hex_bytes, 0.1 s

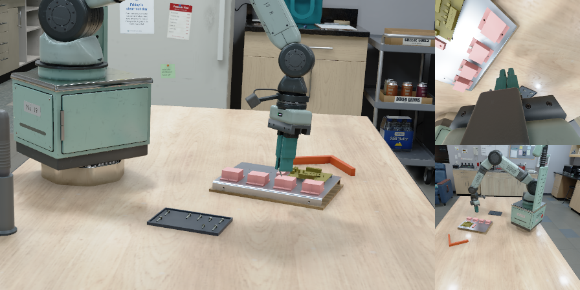R 160 409 1486, -6 99 -10, 44 -6 -90, 6. Camera 502, 1 24 97, 100 -4 0

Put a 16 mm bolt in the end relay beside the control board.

8CF7EE7D77C4763676FFB
